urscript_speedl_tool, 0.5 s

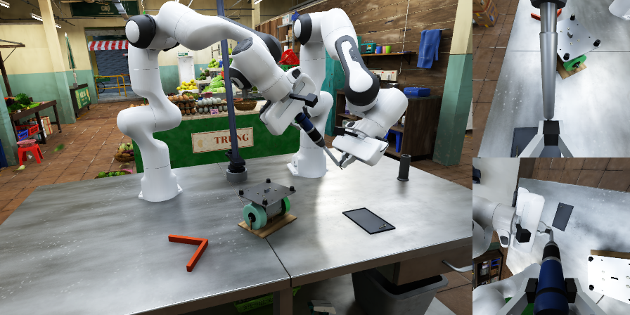R 192 179 887, 62 77 14, -63 60 -49, 31. L 336 337 925, -66 73 -17, -26 0 97, 0. Camera 541, -1 31 95, 100 5 0

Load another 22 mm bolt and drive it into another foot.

speedl(in_tool([0.000, 0.000, 0.000, 0.00, 0.00, 0.00]), a=5) # right
rq_move(255) # right
speedl(in_tool([0.000, 0.000, 0.000, 0.00, 0.00, 0.00]), a=5) # left
rq_move(207) # left
